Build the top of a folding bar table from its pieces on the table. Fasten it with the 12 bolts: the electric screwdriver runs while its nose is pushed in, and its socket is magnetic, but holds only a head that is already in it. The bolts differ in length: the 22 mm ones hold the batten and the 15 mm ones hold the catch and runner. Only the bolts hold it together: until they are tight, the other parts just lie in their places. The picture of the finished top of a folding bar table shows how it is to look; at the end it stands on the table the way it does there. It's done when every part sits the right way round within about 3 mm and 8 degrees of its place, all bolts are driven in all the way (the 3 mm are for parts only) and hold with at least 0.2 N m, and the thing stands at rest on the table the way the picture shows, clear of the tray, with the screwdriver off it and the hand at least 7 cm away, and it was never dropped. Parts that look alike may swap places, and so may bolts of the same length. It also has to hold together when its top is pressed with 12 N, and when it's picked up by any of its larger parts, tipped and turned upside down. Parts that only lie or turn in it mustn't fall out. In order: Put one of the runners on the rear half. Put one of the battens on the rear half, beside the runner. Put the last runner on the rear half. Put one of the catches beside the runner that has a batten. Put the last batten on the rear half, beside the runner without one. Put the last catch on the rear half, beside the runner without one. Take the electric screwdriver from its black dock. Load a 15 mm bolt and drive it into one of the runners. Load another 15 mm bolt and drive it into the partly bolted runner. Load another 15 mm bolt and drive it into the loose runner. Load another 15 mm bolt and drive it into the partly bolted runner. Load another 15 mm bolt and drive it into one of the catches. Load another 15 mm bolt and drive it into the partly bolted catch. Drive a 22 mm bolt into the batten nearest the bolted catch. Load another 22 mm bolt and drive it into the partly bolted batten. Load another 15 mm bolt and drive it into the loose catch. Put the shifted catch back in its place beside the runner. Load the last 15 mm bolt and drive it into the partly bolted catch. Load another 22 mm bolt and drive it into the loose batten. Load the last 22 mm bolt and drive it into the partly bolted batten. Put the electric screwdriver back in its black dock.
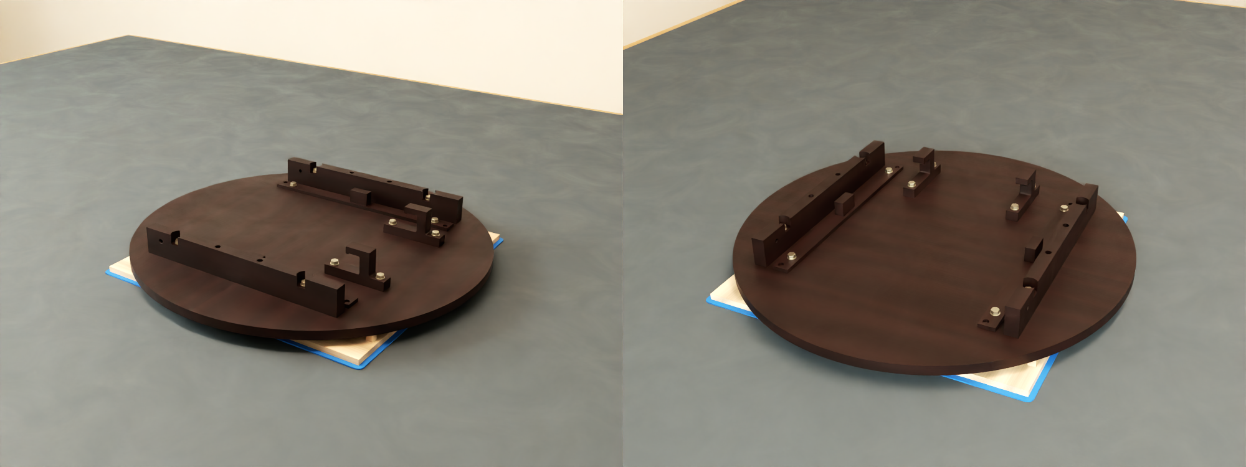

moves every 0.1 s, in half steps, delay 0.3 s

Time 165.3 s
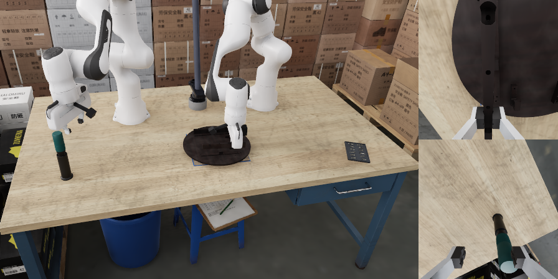C533 R381681540509600500465503406062e404573641 L533719574501600500490500599009e543593664

R482522495500506506500 L503514500
R497520497 L501504499
R500512500
L500500500
R500502500
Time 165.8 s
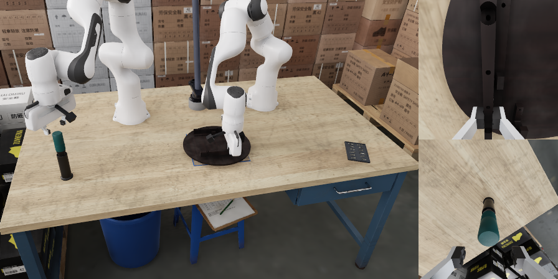C533 R364681537501600500454501411062e401575635 L530727574500600501482499598009e539599660

hold
L500500500500498500500
hold
hold
hold
hold
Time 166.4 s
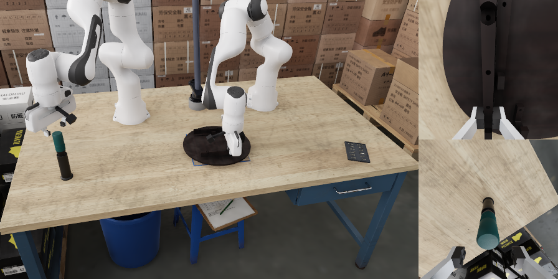C533 R364682536500600500454500411062e401575635 L531728574500600501482500598009e539599660

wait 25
R501502499
R501512499 L501504499
R501522499 L500508497
R501532499 L500508497
R501534499499500501500 L499506499
R500534500 L500506500
R499528501 L501506501
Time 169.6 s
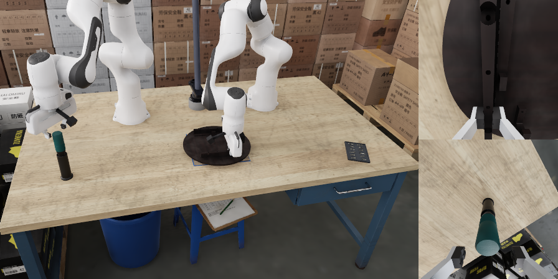C533 R364685536500600500454500411062e401576633 L531729574500600501481499598009e539599659

R499522501
R501516501 L500504500
R503510500
R501506499 L500504500
R500504500
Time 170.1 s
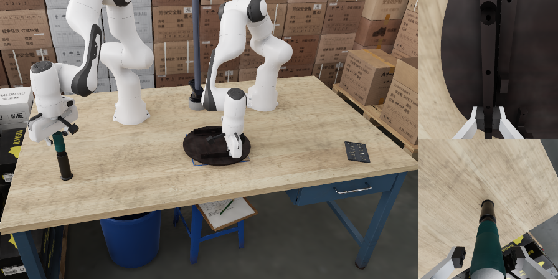C533 R364693536500600500454500411062e400577629 L531729574500600500482500598009e539600659

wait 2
R500500500500500500460
R500500500500500500460
R500500500500500500460
R500500500500500500460
R500500500500500500460
